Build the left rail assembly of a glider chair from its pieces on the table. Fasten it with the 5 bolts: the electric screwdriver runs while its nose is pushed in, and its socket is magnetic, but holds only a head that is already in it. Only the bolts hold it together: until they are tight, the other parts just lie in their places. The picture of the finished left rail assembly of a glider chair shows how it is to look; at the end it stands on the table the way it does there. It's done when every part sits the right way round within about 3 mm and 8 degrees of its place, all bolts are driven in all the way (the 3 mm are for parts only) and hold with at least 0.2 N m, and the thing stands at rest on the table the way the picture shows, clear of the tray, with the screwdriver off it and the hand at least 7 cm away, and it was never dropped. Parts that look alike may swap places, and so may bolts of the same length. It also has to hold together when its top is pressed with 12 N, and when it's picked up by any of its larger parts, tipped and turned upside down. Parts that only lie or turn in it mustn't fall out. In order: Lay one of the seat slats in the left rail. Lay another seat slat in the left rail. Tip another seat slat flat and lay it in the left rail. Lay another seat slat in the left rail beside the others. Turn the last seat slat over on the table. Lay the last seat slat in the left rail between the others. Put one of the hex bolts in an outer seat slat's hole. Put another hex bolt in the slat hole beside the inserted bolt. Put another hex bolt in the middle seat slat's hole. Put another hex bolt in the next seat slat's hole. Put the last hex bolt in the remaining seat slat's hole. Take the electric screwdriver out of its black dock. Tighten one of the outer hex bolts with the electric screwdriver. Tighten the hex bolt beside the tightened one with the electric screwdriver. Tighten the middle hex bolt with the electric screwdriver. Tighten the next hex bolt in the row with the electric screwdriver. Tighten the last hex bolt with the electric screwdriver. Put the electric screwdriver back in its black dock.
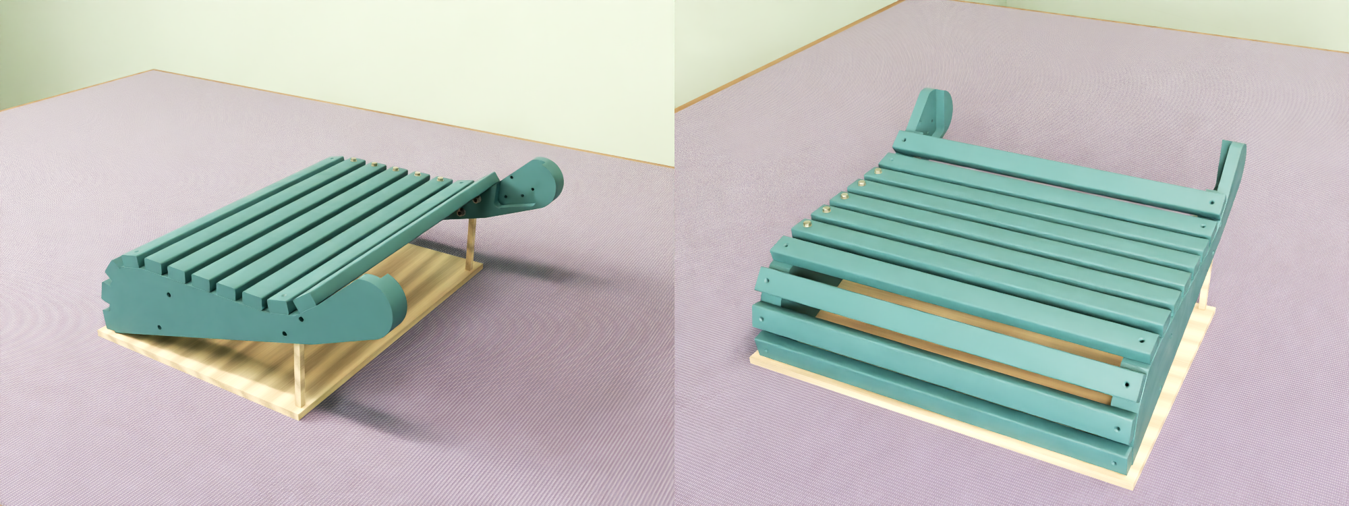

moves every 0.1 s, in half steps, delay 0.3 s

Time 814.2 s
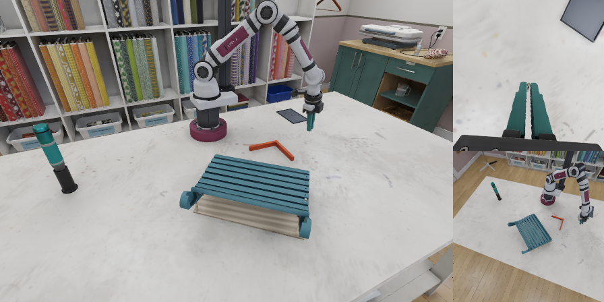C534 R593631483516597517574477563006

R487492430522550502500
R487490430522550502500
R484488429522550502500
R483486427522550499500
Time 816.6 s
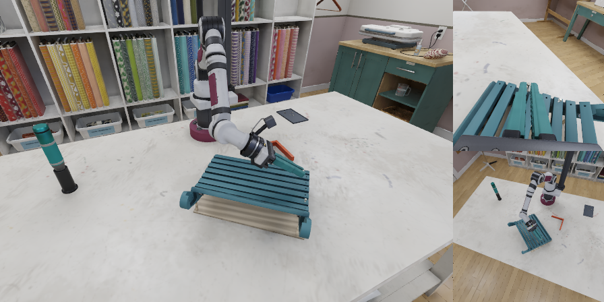C534 R552608378588548492492499400006

hold
R501506502
hold
hold
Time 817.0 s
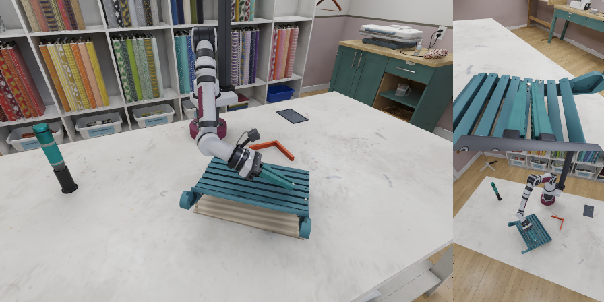C534 R545612371589542482479502402006

hold
hold
hold
hold
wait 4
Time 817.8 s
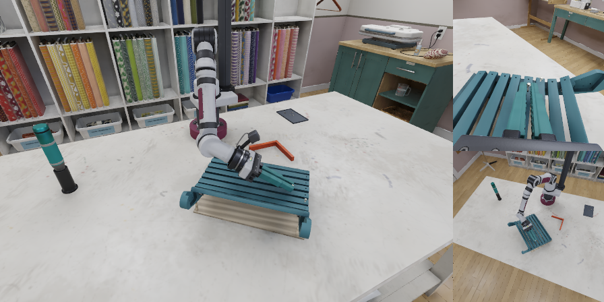C534 R545613372589542482479502402006

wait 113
R505498497
R513498495
R520498496498500501500
R525496496
R526496493
R523498492498500501500
R519502494
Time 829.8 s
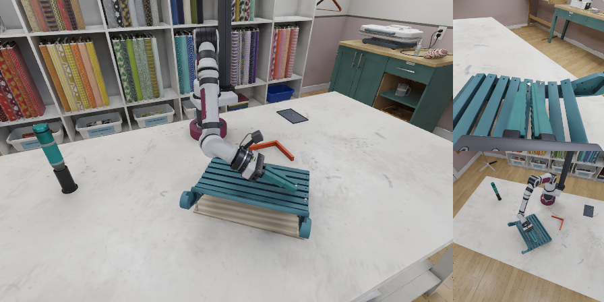C534 R548613371589542482479502402006

R516504496497500499500
R510506497
R504506500
R500506500
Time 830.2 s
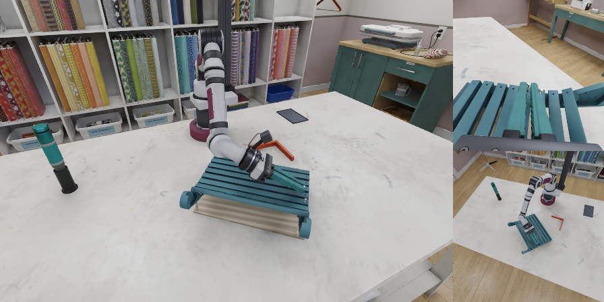C534 R553613370589543482480501402006

R500506500
R500506500
R498504501
R498504501
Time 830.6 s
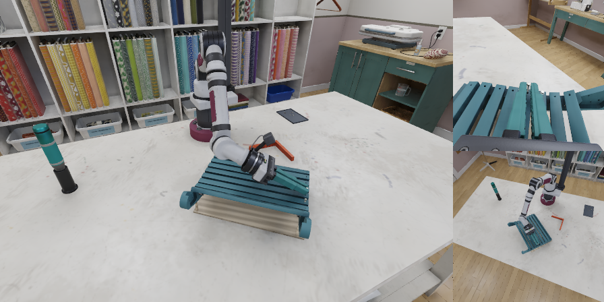C534 R554614369589542481480500402006

R500504500
hold
hold
hold
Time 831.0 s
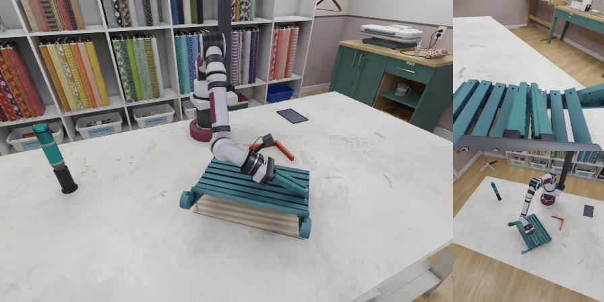C534 R554615369589542481480500402006

hold
hold
hold
hold
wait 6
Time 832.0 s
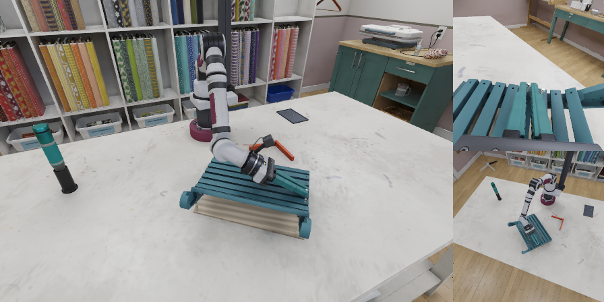C534 R554615369589542481480500402006

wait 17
R499500498500500500514
R499500498500500500505
R500500500
hold
hold
hold
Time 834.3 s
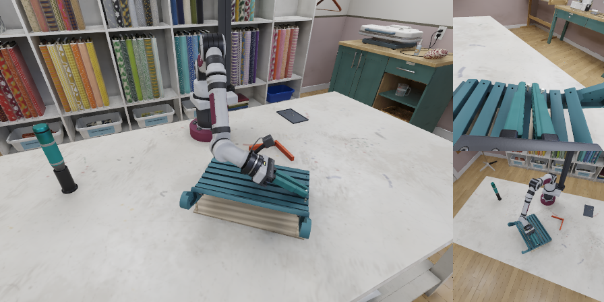C534 R554615369589542481480500402011

hold
hold
hold
hold
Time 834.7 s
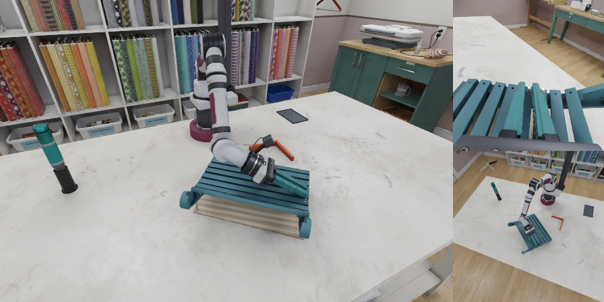C534 R554615369589542481480500402011

hold
hold
hold
hold
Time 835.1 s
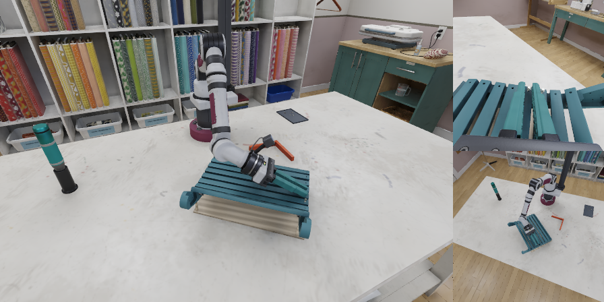C534 R554615369589542481480500402011

hold
hold
hold
hold
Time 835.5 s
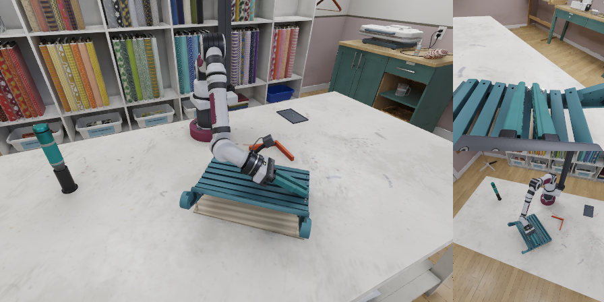C534 R554615369589542481480500402011

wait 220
R498496501
R496484505
R506476515495492503504
R529478537484478509500
R552484554474468512500
R566496567470460512500
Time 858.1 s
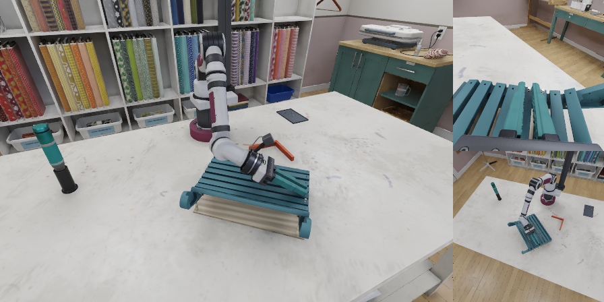C534 R554614370589542481479500402011

R571506573467456511500
R571510577466454509500
R568510579465454507500
R563508582464452506500
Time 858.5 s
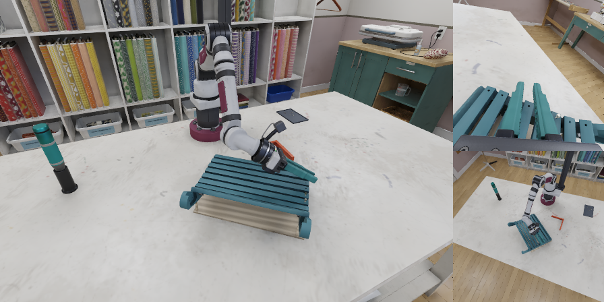C534 R563611380588547492501483402015

R557506585466452505500
R554508587467452502500
R549510587466452500500
R544510585468452499500
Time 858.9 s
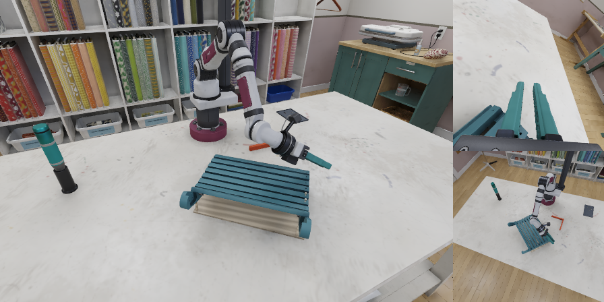C534 R578612397585552509534459415015

R540510585468452499500
R536512587469452497500
R532512589468452495500
R529510587469452494500
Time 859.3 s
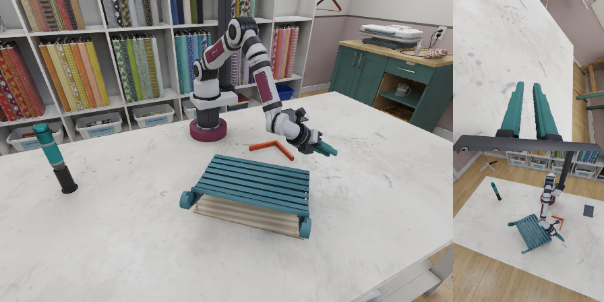C534 R589614415578558523559442445015

R526508586471450493500
R523508585471450493500
R519508585472452490500
R517508586474452489500
